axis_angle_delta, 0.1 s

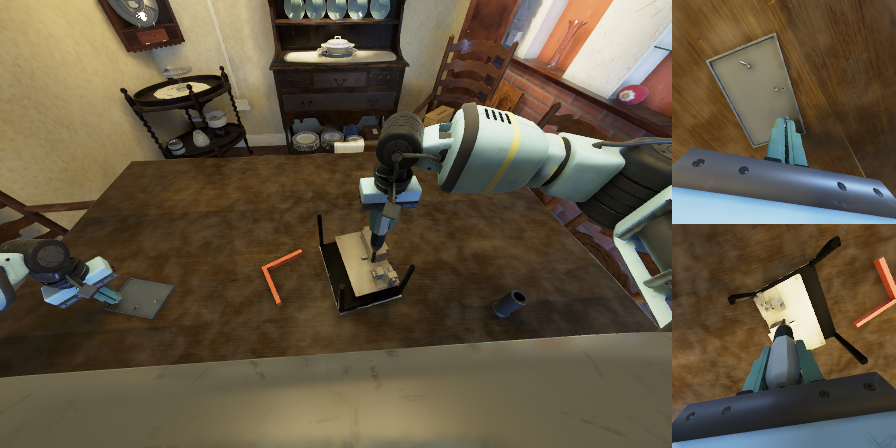R 469 -131 235, 1 -1 -100, 0 100 -1, 33. L 416 579 44, 0 0 -100, -70 71 0, 2. Base. Camera 141 -5 633, 64 -4 -76, -6 -100 0

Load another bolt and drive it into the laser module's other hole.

right position: 0.0 0.0 -0.3; rotation: -0.41 -0.86 -0.32 0.1; gripper: 2.3
left position: 0.1 -0.8 0.1; rotation: -0.71 0.05 0.70 1.4; gripper: 0.0
base: 0.0 0.0 0.0
